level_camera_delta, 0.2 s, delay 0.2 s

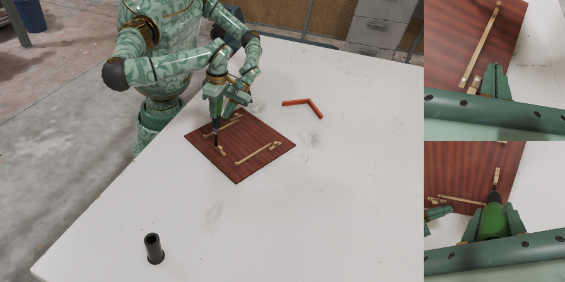R 18 612 818, 0 100 0, -45 0 -90, 36. L 61 769 991, -48 70 -54, -75 0 66, 2. Base. Camera 792, 0 68 74, 100 0 0

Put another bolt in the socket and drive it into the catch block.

R500505500500500500464 L500504501501500500498 B500500500
